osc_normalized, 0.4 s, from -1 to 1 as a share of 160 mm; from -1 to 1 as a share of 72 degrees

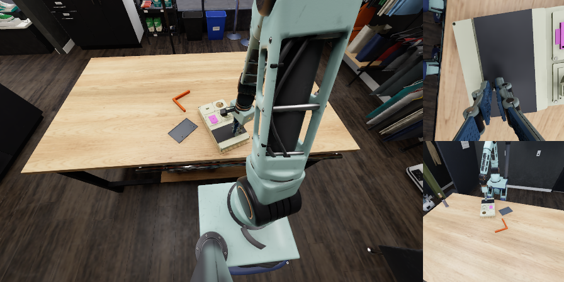R 372 -32 835, 0 0 -100, 90 44 0, 10. Base. Camera -14 129 1427, 50 -5 -87, -9 -100 0

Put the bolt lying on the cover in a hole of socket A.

[0.000, 0.000, 0.000, 0.000, 0.000, 0.007, 0.90, 0.000, 0.000, 0.000]
